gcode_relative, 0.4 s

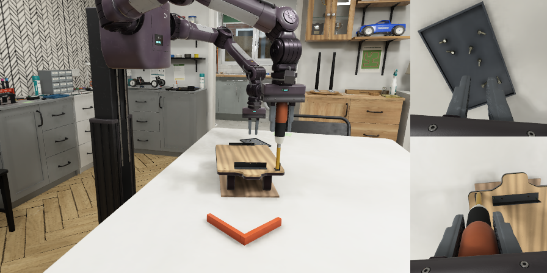R 613 -265 216, 0 -1 -100, -96 -27 0, 35. L 469 324 57, 0 0 -100, -99 -15 0, 20. Base. Camera 633 -1108 395, -27 93 -25, 96 28 1

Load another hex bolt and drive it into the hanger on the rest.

T1 G91 G1 X-0.6 Y0.1 Z-4.9 A0.0 B0.0 C0.0 S0.4
